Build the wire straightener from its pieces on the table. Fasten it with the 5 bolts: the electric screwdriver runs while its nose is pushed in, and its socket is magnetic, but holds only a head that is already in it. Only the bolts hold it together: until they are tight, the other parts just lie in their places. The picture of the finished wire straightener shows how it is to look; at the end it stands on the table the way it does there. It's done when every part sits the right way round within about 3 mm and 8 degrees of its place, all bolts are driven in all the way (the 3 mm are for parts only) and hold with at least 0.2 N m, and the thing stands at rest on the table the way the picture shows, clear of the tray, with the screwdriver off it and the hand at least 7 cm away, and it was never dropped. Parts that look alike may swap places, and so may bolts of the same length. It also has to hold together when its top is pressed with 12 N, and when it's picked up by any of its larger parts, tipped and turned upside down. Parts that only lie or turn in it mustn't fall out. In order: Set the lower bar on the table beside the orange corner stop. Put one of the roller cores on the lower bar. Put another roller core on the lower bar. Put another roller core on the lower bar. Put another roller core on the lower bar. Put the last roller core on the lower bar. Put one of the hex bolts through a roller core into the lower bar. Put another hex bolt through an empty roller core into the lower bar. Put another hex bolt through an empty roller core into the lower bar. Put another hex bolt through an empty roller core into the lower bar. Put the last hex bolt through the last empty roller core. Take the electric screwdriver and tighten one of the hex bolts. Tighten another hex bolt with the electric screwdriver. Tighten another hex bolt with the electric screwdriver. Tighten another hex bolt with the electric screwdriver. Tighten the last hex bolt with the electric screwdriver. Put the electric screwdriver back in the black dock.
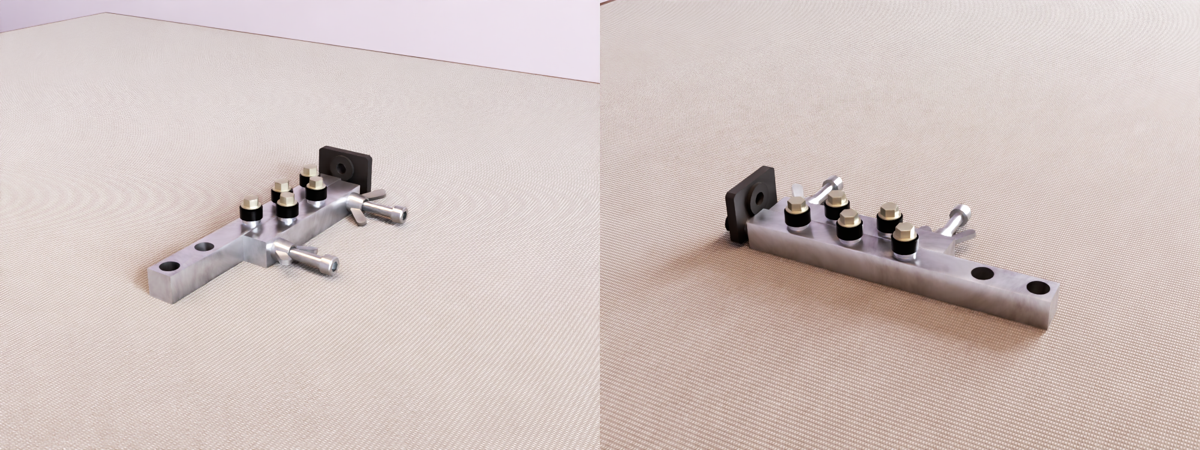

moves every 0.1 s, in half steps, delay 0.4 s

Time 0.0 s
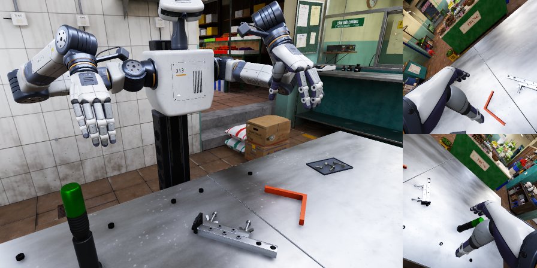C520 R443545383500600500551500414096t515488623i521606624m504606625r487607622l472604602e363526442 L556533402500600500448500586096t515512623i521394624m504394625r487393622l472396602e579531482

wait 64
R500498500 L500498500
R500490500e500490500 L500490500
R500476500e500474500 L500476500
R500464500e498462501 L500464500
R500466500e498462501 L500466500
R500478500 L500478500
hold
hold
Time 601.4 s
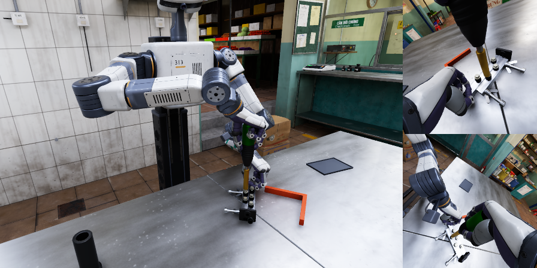C520 R533569414500599510593496535023t517529624i525565626m505571626r490543556l478541550e431529408 L541615425484596478424502565000t518456601i520449604m507455562r490457556l479459551e571586524

hold
hold
hold
hold
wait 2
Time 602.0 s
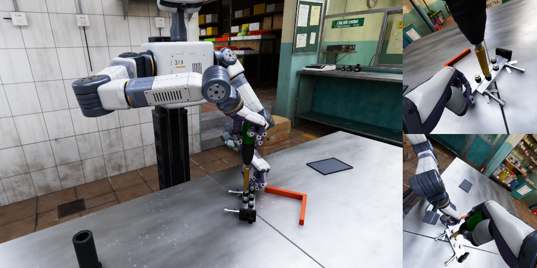C520 R533568414501599510593496535023t517529624i525565626m505571626r490543556l478541550e431529408 L541615425484596478424502565000t518456601i520449604m507455562r490457556l479459551e571586524

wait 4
Rt501526490
hold
hold
Rt502526490
hold
hold
hold
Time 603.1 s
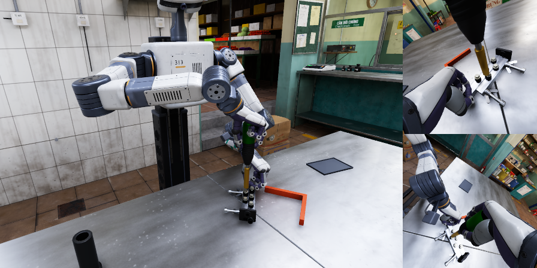C520 R533568414501599510593496535023t516529624i525565626m505571626r490543556l478541550e431529408 L541615425484596478424502565000t518456601i520449604m507455562r490457556l479459551e571586524

hold
hold
hold
hold
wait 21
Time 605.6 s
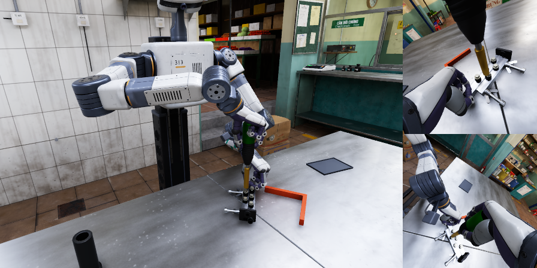C520 R533568414501599510593496535023t516529624i525565626m505571626r490543556l478541550e431529408 L541615425484596478424502565000t518456601i520449604m507455562r490457556l479459551e571586524

hold
Ri497490497
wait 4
Rm501483494
hold
hold
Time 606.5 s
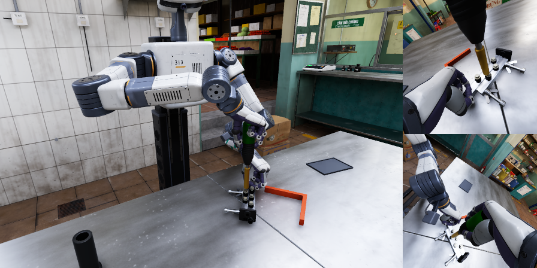C520 R533568414501599510593496536023t516529624i524565626m505571626r490543556l478541550e431529408 L541615425484596478424502565000t518456601i520449604m507455562r490457556l479459551e571586524

hold
hold
hold
hold
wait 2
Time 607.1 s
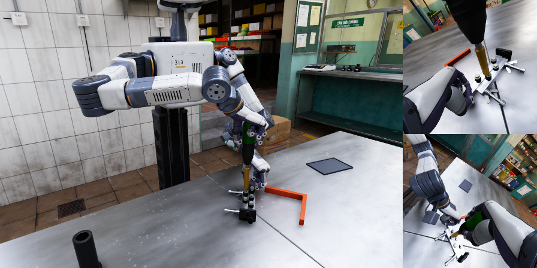C520 R533568414501599510593496536024t516529624i524565626m506571626r490543556l478541550e431529408 L541615425484596478424502565000t518456601i520449604m507455562r490457556l479459551e571586524

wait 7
Rt501526490
hold
hold
Rt502526490
hold
hold
hold
Ri498491497
R501500493502500499500
R498500485506500499500
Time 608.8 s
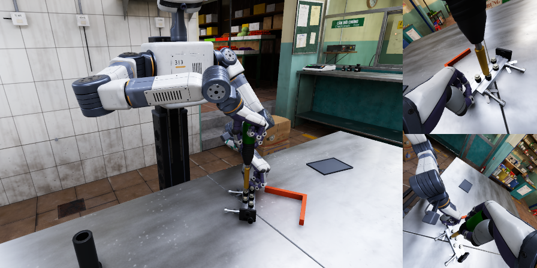C520 R533568414501599510593496536024t516529624i524565626m506571626r490543556l478541550e431529408 L541615425484596478424502565000t518456601i520449604m507455562r490457556l479459551e571586524

R496502480510500497500i498490497m500483493
R495502478510500497500
R496504480508500498500
R499502482505500497500t502527490
R500502488504500498500
hold
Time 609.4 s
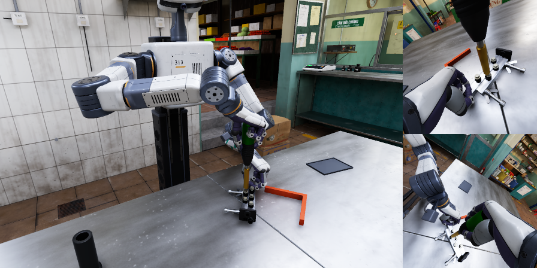C520 R532568412502599514593493535024t516529624i524565625m506571626r490543556l478541550e430530408 L541615425484596478424502565000t518456601i520449604m507455562r490457556l479459551e571586524

hold
hold
hold
hold
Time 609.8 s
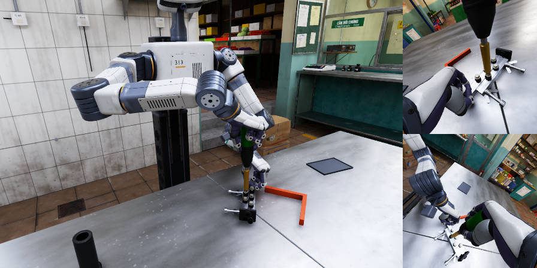C520 R531569410504598518593490535024t516529624i524565625m506571626r490543556l478541550e429531408 L541615425484596478424502565000t518456601i520449604m507455562r490457556l479459551e571586524

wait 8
Rt503527489
R502502495
R501504497
R501506497
R501506497
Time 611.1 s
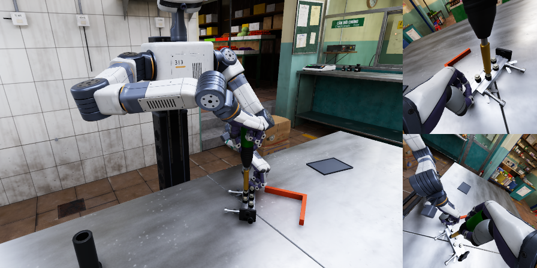C520 R531569410504598518593490535023t516529624i524565625m506571626r490543556l478541550e429531408 L541615425484596478424502565000t518456601i520449604m507455562r490457556l479459551e571586524

R502506495
R502506495
R502506495
R501506497
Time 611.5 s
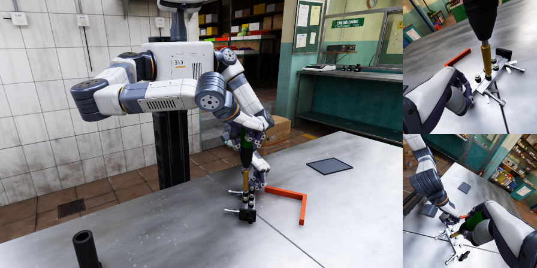C520 R531569410504598518593490535023t516530624i524565625m506571626r490543556l478541550e429532408 L541615425484596478424502565000t518456601i520449604m507455562r490457556l479459551e571586524

Rt502526490
R503506496
hold
hold
hold
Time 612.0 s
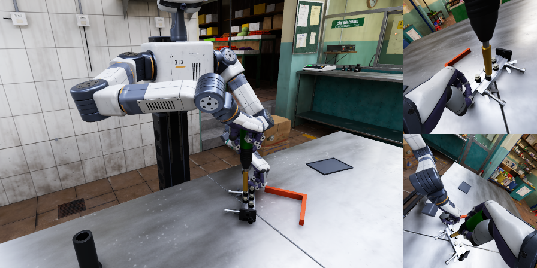C520 R530570410504598518593490535023t516530624i524565625m506571626r490543556l478541550e428532408 L541615425484596478424502565000t518456601i520449604m507455562r490457556l479459551e571586524

Rt502527489
R503508496t502528489m500482493
R503510496i498489497
hold
R502510495
hold
R503510496
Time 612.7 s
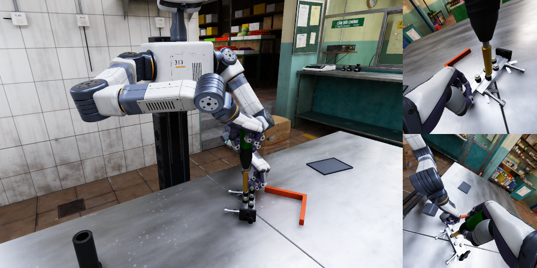C520 R530570410504598518593490535023t516530624i524565625m506571626r490543556l478541550e428532408 L541615425484596478424502565000t518456601i520449604m507455562r490457556l479459551e571586524

R504510500499500503500
R507510505497500504500
R508508507495500503500i498490497
R510508506495500503500t501527489m500483494
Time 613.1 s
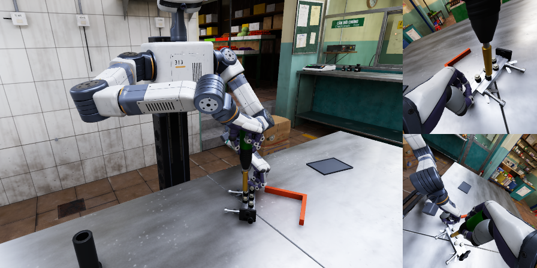C520 R530570410504598518593490535023t517530624i524565626m506571626r490543556l478541550e428532408 L541615425484596478424502565000t518456601i520449604m507455562r490457556l479459551e571586524

R508510507496500505500
R509510509496500505500
R508510507t501528489
R508510507496500502500
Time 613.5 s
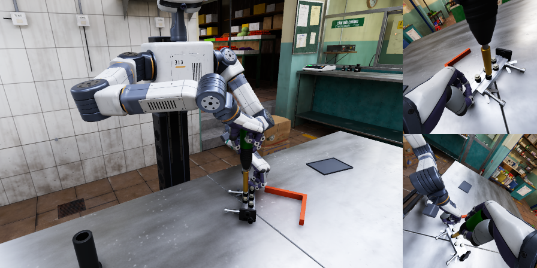C520 R531571411503599515593492535023t517530624i524565625m505570626r490543556l478541550e429531408 L541615425484596478424502565000t518456601i520449604m507455562r490457556l479459551e571586524

hold
hold
hold
R503510496
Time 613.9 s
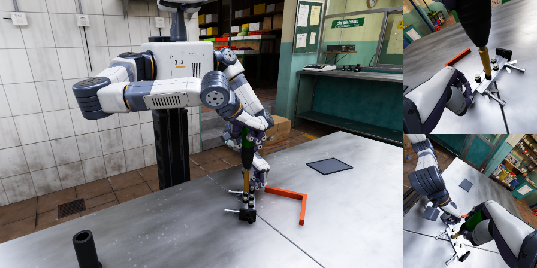C520 R532571413500599511593496535023t517530624i524565625m505570626r490543556l478541550e431530408 L541615425484596478424502565000t518456601i520449604m507455562r490457556l479459551e571586524

R503512496
hold
hold
Rt501528489
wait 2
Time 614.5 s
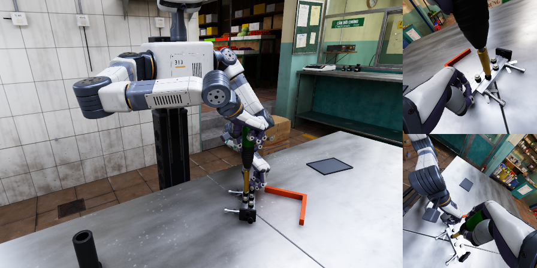C520 R533571414500600510593496535023t516530624i524565625m505570626r490543556l478541550e431530408 L541615425484596478424502565000t518456601i520449604m507455562r490457556l479459551e571586524

Re505522504
Re505522504
Re504518503
hold
R504510495503500501500
Rt501528489
hold
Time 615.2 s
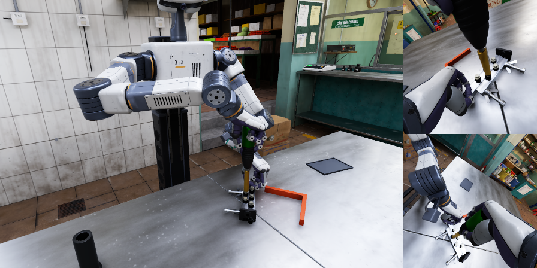C520 R533571414500600510593496535023t516530624i524565625m505570626r490543556l478541550e431532408 L541615425484596478424502565000t518456601i520449604m507455562r490457556l479459551e571586524

hold
hold
hold
hold
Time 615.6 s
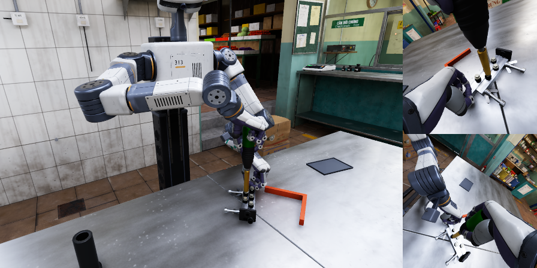C520 R533571414500599510593497535023t516530624i524565625m505570626r490543556l478541550e431532408 L541615425484596478424502565000t518456601i520449604m507455562r490457556l479459551e571586524

Rt500528489
hold
hold
Rt501528489
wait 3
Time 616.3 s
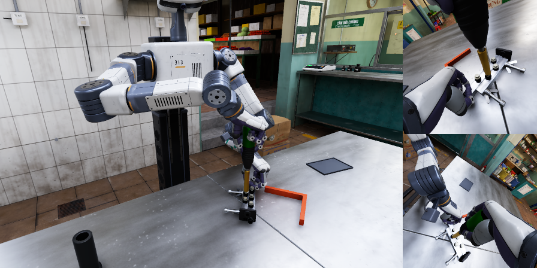C520 R533571414500599510593497535023t516530624i524565625m505571626r490543556l478541550e431532408 L541615425484596478424502565000t518456601i520449604m507455562r490457556l479459551e571586524

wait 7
R503506496t501527489
R503500496
R504496495
R504494495t501527490
R505490497
R505488497m501483494
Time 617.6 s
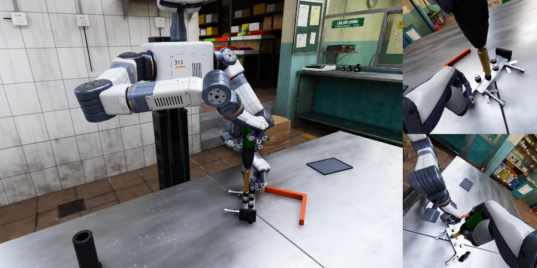C520 R533571414500599510593497535023t515529624i524565625m505571626r490543556l478541550e431532408 L541615425484596478424502565000t518456601i520449604m507455562r490457556l479459551e571586524

R505492497t502527489i499491497
hold
Rm500483494
hold
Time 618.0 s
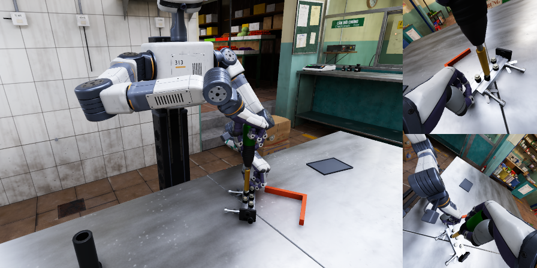C520 R533569414499599511593497536023t515529624i524565625m505571626r490543556l478541550e432531408 L541615425484596478424502565000t518456601i520449604m507455562r490457556l479459551e571586524

hold
Rt503527490
hold
hold
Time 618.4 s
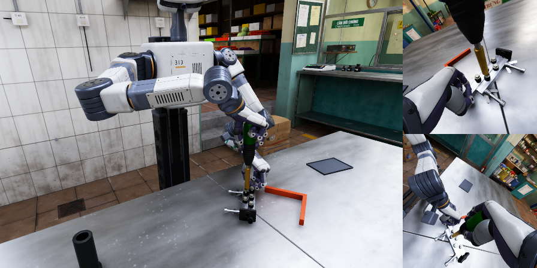C520 R533569414500599511593496535023t515529624i525564625m506571626r490543556l478541550e432531408 L541615425484596478424502565000t518456601i520449604m507455562r490457556l479459551e571586524

hold
hold
hold
hold
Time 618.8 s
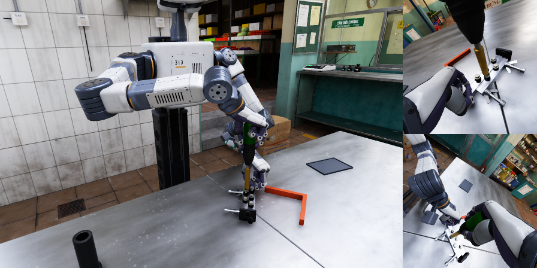C520 R533568414500599511593496535023t516530624i525564625m506571626r490543556l478541550e432531408 L541615425484596478424502565000t518456601i520449604m507455562r490457556l479459551e571586524

hold
hold
hold
hold
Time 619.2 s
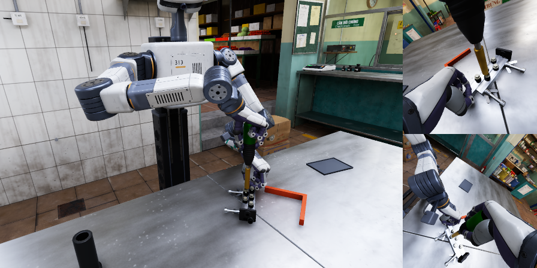C520 R533568414500599511593496535023t516530624i525564625m506571626r490543556l478541550e432531408 L541615425484596478424502565000t518456601i520449604m507455562r490457556l479459551e571586524

Rt503526490
hold
hold
hold
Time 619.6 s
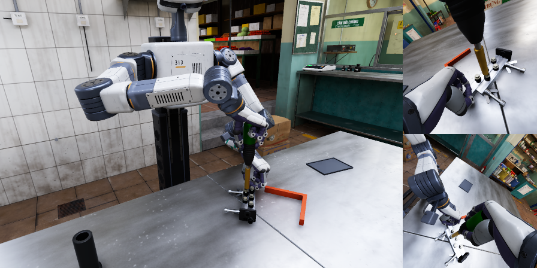C520 R533569414500599511593496535023t516530624i525564625m506571626r490543556l478541550e432531408 L541615425484596478424502565000t518456601i520449604m507455562r490457556l479459551e571586524

hold
Rt503527490
hold
hold
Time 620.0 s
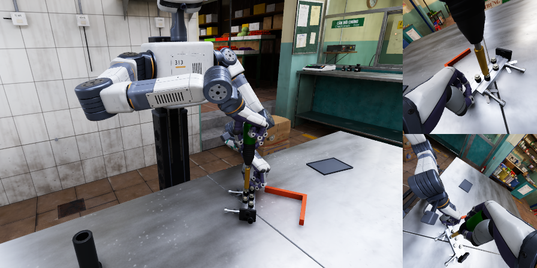C520 R533569414500599511593496535023t516529624i525565625m506571626r490543556l478541550e432531408 L541615425484596478424502565000t518456601i520449604m507455562r490457556l479459551e571586524

hold
Rt501526489i497490497
hold
hold
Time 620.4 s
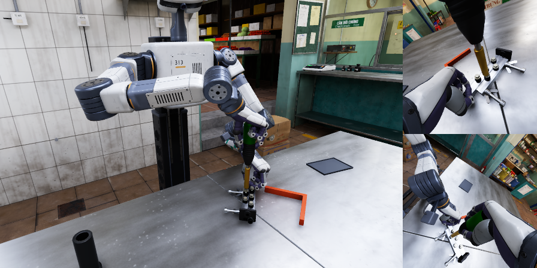C520 R533569414500599511593496535023t517530624i525565625m506571626r490543556l478541550e432531408 L541615425484596478424502565000t518456601i520449604m507455562r490457556l479459551e571586524

hold
hold
hold
hold
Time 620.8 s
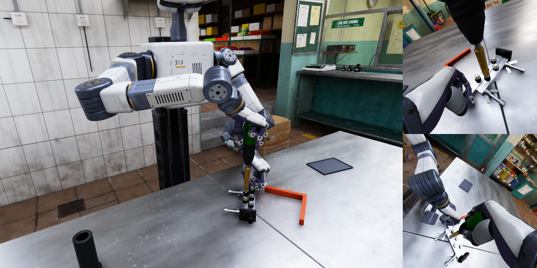C520 R533569414500599511593496535023t517530624i524565625m506571626r490543556l478541550e432531408 L541615425484596478424502565000t518456601i520449604m507455562r490457556l479459551e571586524

hold
hold
hold
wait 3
Rt501526490
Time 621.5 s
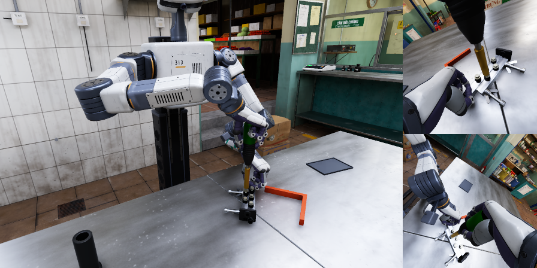C520 R533569414500599511593496535023t517530623i524565625m506571626r490543556l478541550e432531408 L541615425484596478424502565000t518456601i520449604m507455562r490457556l479459551e571586524

hold
hold
R500500496
R498500496
R498500496
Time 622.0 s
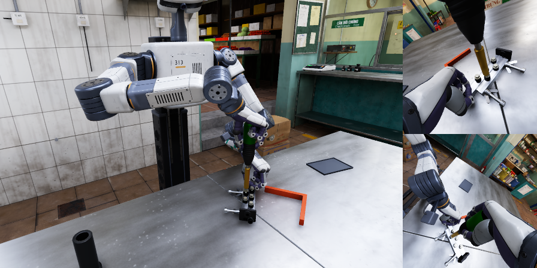C520 R533569414500599511593496535023t517530624i524565625m506571626r490543556l478541550e432531408 L541615425484596478424502565000t518456601i520449604m507455562r490457556l479459551e571586524

hold
Rt500526490
hold
hold
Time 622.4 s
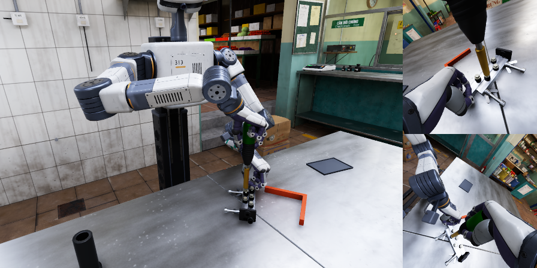C520 R533568414500599511593496535023t517530624i524565625m506571626r490543556l478541550e431531408 L541615425484596478424502565000t518456601i520449604m507455562r490457556l479459551e571586524

hold
hold
hold
Ri498491497
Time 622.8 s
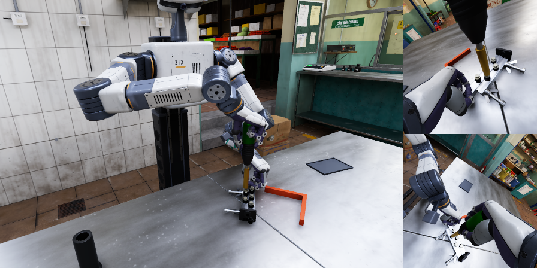C520 R532568414500599511593496535023t516530624i524565625m506571626r490543556l478541550e431531408 L541615425484596478424502565000t518456601i520449604m507455562r490457556l479459551e571586524

hold
hold
hold
hold
